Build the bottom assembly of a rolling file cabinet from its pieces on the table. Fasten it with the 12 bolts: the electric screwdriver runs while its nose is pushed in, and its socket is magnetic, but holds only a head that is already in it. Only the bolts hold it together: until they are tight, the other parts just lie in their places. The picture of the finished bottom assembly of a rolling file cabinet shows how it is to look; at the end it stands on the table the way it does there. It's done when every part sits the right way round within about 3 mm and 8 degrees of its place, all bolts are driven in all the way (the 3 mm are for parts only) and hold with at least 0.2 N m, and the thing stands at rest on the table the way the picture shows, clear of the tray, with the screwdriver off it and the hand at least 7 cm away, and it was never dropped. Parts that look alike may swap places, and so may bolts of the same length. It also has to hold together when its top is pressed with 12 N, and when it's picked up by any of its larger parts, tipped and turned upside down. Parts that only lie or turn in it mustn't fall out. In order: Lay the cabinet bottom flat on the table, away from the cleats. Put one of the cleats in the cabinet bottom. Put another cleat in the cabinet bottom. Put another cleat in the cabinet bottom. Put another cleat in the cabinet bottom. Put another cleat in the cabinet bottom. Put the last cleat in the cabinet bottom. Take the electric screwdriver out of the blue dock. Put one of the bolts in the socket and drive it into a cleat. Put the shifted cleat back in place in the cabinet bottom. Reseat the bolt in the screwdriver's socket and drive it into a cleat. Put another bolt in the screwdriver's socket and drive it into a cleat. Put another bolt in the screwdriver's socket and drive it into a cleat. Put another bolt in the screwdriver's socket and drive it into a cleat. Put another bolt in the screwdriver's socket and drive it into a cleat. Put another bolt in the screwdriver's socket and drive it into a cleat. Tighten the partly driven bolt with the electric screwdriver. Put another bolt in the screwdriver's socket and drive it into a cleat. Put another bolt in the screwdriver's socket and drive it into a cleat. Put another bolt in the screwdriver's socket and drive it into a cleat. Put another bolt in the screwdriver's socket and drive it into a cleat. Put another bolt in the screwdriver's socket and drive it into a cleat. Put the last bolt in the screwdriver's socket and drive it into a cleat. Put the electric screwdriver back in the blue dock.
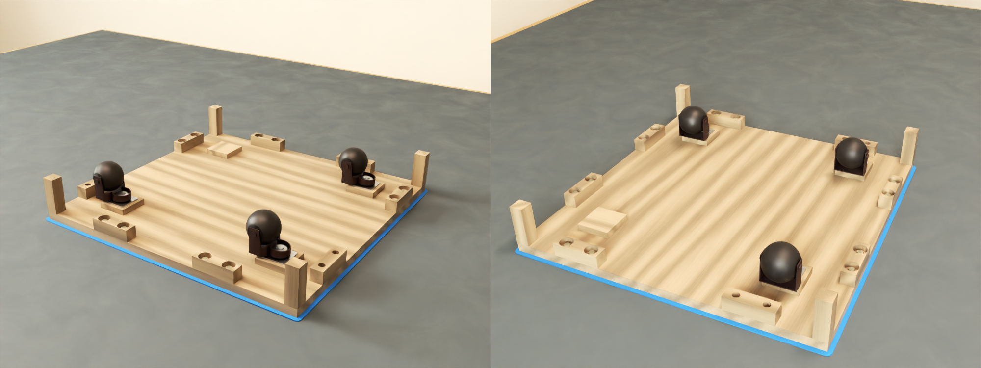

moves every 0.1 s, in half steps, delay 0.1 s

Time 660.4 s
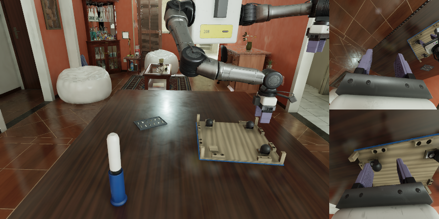C523 R611593451498600499491499400056e530534465 L677528494497600500418498443055e717476563

R430434463500504500500
R430436463500504500483
R429436461500504500500
R427434460500504500492
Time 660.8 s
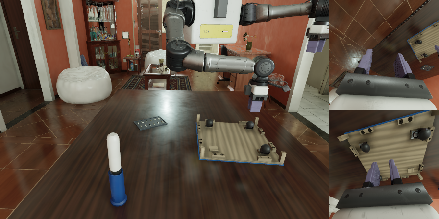C523 R596579443498600498488498401022e515528460 L677528494497600500418498443055e717476563

R428436458500504500500
R430444459501504503496
R440454465
R452464473500502500500
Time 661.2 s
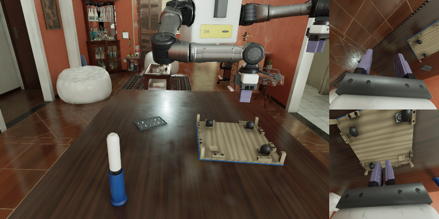C523 R581566435498600498485498401009e501520457 L676528494497600500418498443055e717476563

R472478484
hold
hold
hold
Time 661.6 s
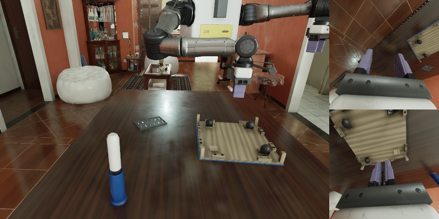C523 R574561431498600498484498401009e495517457 L676528494497600500418498443055e717476563

hold
hold
hold
hold
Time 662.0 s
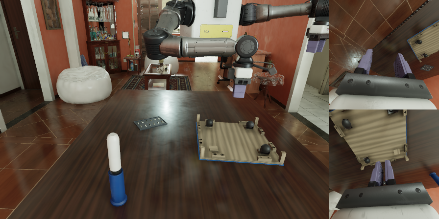C523 R575561431498600498484498401009e496517457 L677528494497600500418498443055e717476563

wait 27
B500500499
B499498494
B498496486
B497493477
B497490470
